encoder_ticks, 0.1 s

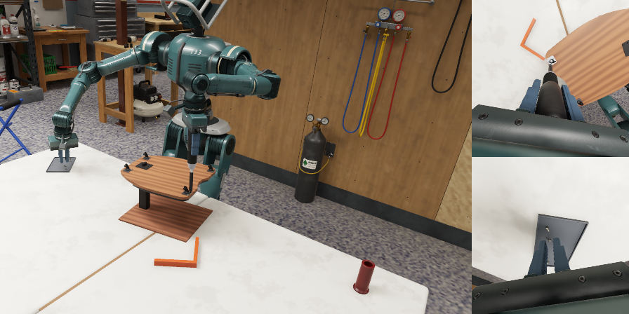R joints 62 43 -92 69 -111 75 -33, 483 -358 49, -10 -22 -97, 91 -42 0, 12. L joints 93 53 -86 74 -90 97 -15, 539 374 342, 0 1 -100, -60 -80 0, 35. Torso joints 487. Base. Camera 1404 1003 808, -80 -44 -41, -52 85 10
2757,2536,998,2834,783,2901,1678,12,3110,2645,1067,2887,1025,3149,1874,35,487,0,0,2048

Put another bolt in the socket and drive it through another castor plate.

2757,2537,998,2835,783,2901,1678,12,3110,2650,1068,2901,1023,3148,1883,20,487,0,0,2048
